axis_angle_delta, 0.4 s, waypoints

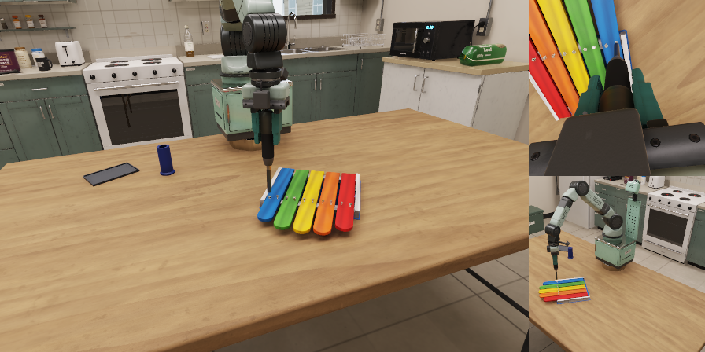R 491 -108 188, 0 0 -100, -57 -82 0, 34. Camera 1168 -337 431, -86 28 -43, 32 95 -4

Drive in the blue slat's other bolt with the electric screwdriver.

position: 0.6 0.7 0.0; rotation: 0.36 0.93 0.08 0.2; gripper: 2.4
